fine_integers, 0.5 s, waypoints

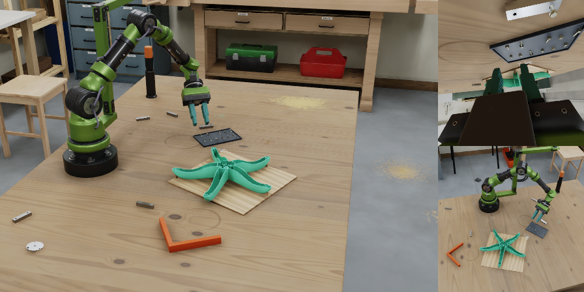R 279 295 59, 36 -61 -71, 86 51 -1, 32. Camera 788 -1380 809, -23 87 -44, 97 25 -1
27887,29499,5946,11953,20963,-5031,3218

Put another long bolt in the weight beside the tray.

27890,29493,4653,11857,21006,-4991,1018
